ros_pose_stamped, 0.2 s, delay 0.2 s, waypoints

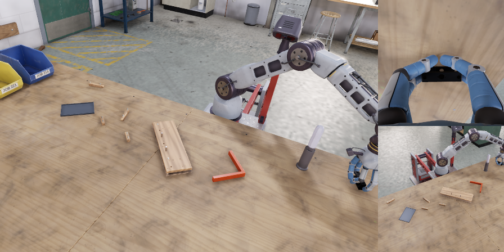R 615 612 39, 0 0 -100, -95 -31 0, 2, tips 18 -12 144, 18 6 143, -18 43 146, -18 -41 147. Base. Camera 1562 265 764, -75 -28 -59, -42 91 9
pose: {position: {x: 0.6152, y: 0.6121, z: 0.0392}, orientation: {x: -0.808, y: 0.589, z: -0.002, w: 0.001}}
gripper: {position: 0.0025}
thumb: {thumb_x: 0.0184, thumb_y: -0.0123, thumb_z: 0.1444}
index: {index_x: 0.0184, index_y: 0.0062, index_z: 0.1429}
middle: {middle_x: -0.0184, middle_y: 0.0432, middle_z: 0.1464}
ring: {ring_x: -0.0184, ring_y: -0.0412, ring_z: 0.1467}
base: {forward: 0.0000, left: 0.0000, turn_left: 0.000}

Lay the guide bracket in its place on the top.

pose: {position: {x: 0.6189, y: 0.5837, z: 0.0989}, orientation: {x: -0.805, y: 0.593, z: -0.001, w: 0.001}}
thumb: {thumb_x: 0.0184, thumb_y: -0.0123, thumb_z: 0.1445}
index: {index_x: 0.0184, index_y: 0.0065, index_z: 0.1427}
middle: {middle_x: -0.0184, middle_y: 0.0315, middle_z: 0.1454}
ring: {ring_x: -0.0184, ring_y: -0.0310, ring_z: 0.1457}
base: {forward: -0.0001, left: 0.0004, turn_left: 0.000}
